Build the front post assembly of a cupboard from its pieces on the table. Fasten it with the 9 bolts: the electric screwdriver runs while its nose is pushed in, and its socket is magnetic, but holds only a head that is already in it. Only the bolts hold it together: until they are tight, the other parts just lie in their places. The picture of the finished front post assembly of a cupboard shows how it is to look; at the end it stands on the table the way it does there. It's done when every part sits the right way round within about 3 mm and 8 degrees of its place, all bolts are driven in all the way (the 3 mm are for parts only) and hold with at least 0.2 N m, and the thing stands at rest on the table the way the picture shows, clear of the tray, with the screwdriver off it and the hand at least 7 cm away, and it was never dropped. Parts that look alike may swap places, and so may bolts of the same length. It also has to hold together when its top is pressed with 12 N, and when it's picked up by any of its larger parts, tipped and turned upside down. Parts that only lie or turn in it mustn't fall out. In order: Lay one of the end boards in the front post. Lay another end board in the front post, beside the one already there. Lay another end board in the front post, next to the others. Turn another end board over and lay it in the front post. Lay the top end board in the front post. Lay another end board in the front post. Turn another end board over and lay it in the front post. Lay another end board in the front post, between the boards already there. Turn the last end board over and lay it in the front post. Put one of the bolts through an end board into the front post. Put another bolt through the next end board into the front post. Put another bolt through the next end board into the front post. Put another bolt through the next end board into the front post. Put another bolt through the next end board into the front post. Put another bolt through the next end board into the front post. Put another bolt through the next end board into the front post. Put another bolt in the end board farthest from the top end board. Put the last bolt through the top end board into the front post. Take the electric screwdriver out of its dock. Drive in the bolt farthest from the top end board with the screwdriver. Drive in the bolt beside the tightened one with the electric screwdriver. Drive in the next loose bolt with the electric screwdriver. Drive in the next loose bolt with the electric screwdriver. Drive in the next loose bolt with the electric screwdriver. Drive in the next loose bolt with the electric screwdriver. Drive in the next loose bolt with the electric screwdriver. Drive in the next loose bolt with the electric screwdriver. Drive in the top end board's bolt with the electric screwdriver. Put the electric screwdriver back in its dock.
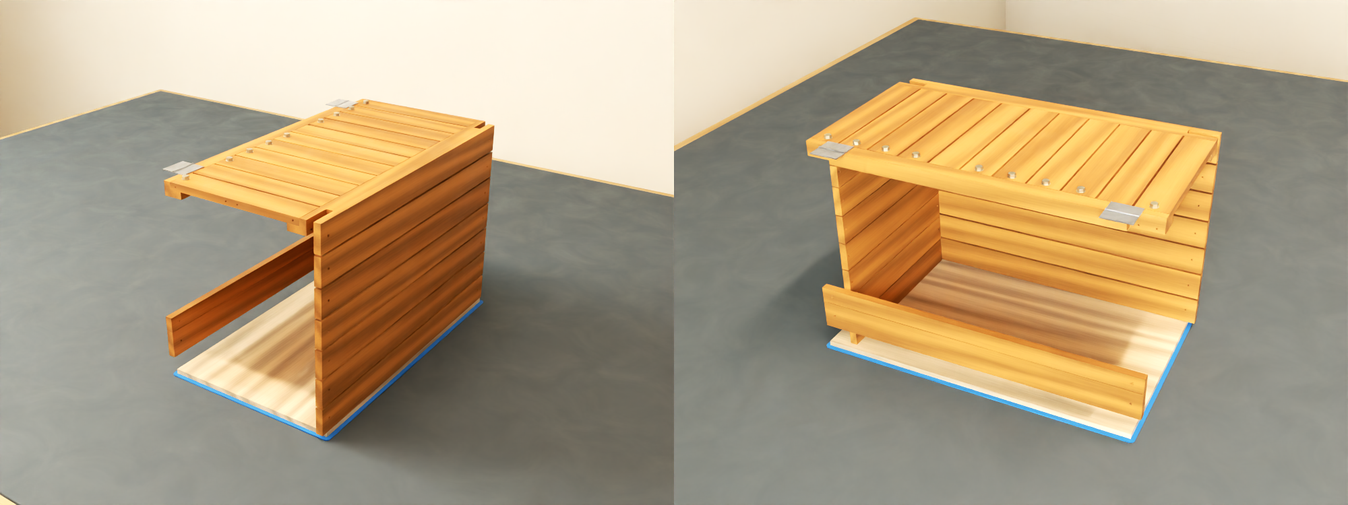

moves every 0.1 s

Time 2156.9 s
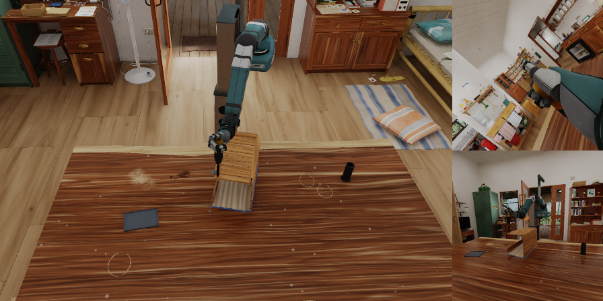C544 R501723478539493408408493461000t569592579i521534571m505530563e523680606

hold
hold
hold
hold
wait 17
R500504500
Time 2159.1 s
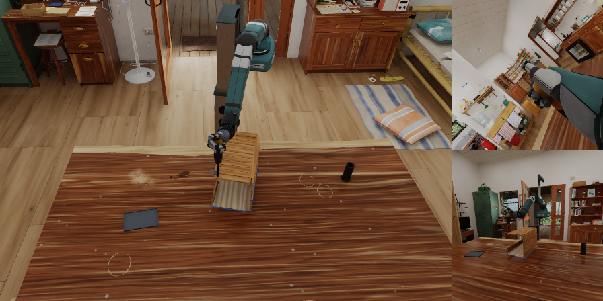C544 R500723478539493408408493461000t569592579i522534571m505530563e523679606

R500501500
R500498501
R500496500
R499495500
R499492500
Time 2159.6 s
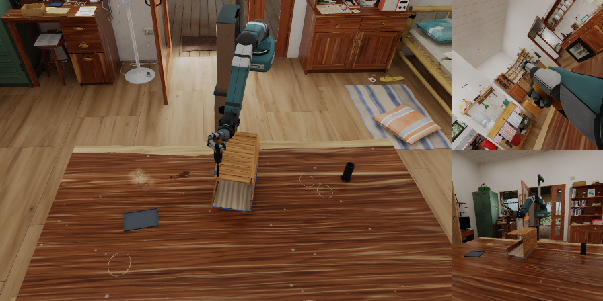C544 R500721478539492408408494461000t569592579i522534571m505530563e523678606

R500490501
R501493501
R501494501
R502487501
R507480501501499500500
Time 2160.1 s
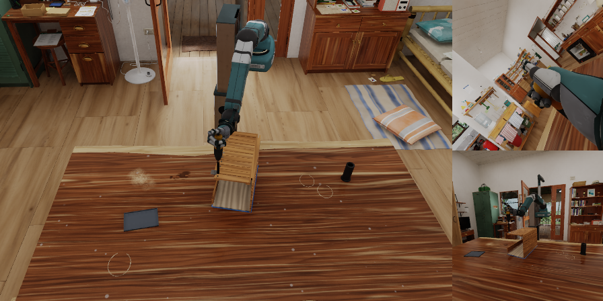C544 R500716478539491408408494461000t569592579i522534571m505530563e524675607

R521483500501497500500
R535492498501495500500
R545499497500494501500
R549504497500493501500
R550506497501493500500
